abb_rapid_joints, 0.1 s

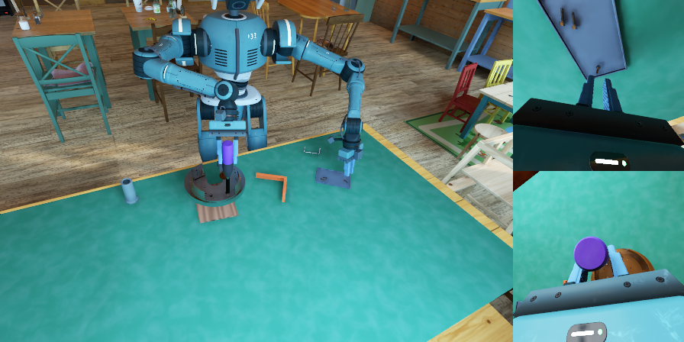R joints 97 22 -98 80 -116 72 -110, 638 -92 273, 57 -5 -82, -9 -100 0, 35. L joints 65 62 -85 82 -111 64 -121, 508 428 57, 18 11 -98, -54 84 -1, 17. Torso joints 414. Base. Camera 1368 -167 876, -73 17 -66, 18 98 6
T_ROB_R: MoveAbsJ [96.9,21.6,-97.7,80.5,-115.6,71.7,-110.0], vmax, fine, tool0;
T_ROB_R: g_MoveTo 34.6;
T_ROB_L: MoveAbsJ [64.9,61.6,-85.2,82.4,-110.6,64.4,-121.1], vmax, fine, tool0;
T_ROB_L: g_MoveTo 17.1;
Set_torso [413.8];
Set_base [0.0,0.0,0.0];

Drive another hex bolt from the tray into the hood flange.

T_ROB_R: MoveAbsJ [97.0,21.9,-97.6,80.8,-115.5,71.7,-110.0], vmax, fine, tool0;
T_ROB_R: g_MoveTo 0.7;
T_ROB_L: MoveAbsJ [64.8,61.6,-85.2,82.4,-110.7,64.3,-121.1], vmax, fine, tool0;
